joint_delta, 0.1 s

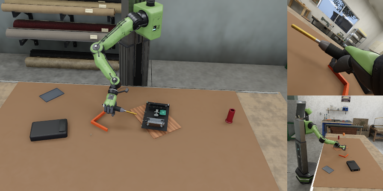R joints -19 64 87 -47 85, 419 -648 824, 18 -32 -93, 59 -72 36, 0, tips 35 64 103, 20 37 68, 5 37 68, -9 34 61. Torso joints 684. Base. Camera 1479 -1368 1953, -58 55 -60, 66 75 4

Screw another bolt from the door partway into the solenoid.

R475498521508464500t499501500i501507490m500509490r499510493 B500500500
